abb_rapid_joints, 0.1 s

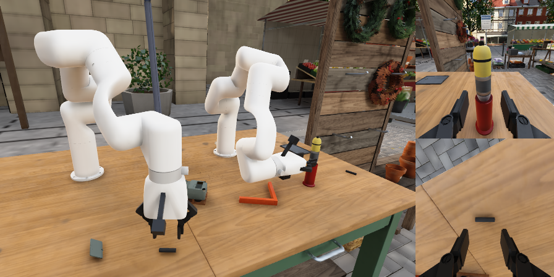R joints 12 30 10 104 -7 47 50, 586 -121 71, 0 0 -100, -40 -91 0, 54. L joints 0 37 19 121 -77 107 160, 476 449 120, -4 100 -1, 100 4 -1, 54. Camera 1054 -230 480, -86 39 -33, 41 91 3
T_ROB_R: MoveAbsJ [12.3,29.8,10.5,104.0,-7.1,47.0,50.1], vmax, fine, tool0;
T_ROB_R: g_MoveTo 53.5;
T_ROB_L: MoveAbsJ [0.0,36.8,19.3,121.5,-77.3,106.6,159.6], vmax, fine, tool0;
T_ROB_L: g_MoveTo 54.2;

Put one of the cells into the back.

T_ROB_R: MoveAbsJ [12.3,29.8,10.5,104.1,-7.1,47.0,50.1], vmax, fine, tool0;
T_ROB_L: MoveAbsJ [-2.4,36.0,19.8,117.0,-78.3,102.3,144.8], vmax, fine, tool0;
